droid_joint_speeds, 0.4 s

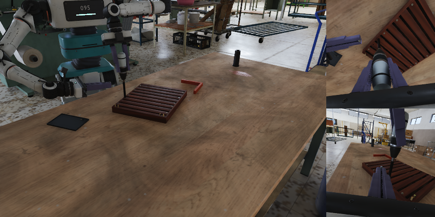R joints 40 42 -68 84 -28 50 -107, 440 -9 100, 0 99 -11, 100 0 0, 2. L joints 95 24 -92 107 -106 87 -96, 484 56 183, 34 0 -94, 0 100 0, 37. Torso joints 341. Base. Camera 1524 -322 559, -77 44 -47, 49 87 0

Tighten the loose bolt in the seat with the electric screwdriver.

[0.00, 0.00, 0.00, 0.00, 0.00, 0.00, 0.00, 1.00, -0.01, 0.00, -0.01, 0.00, -0.01, -0.01, 0.00, 1.00, 0.000, 0.000, 0.000, 0.000]
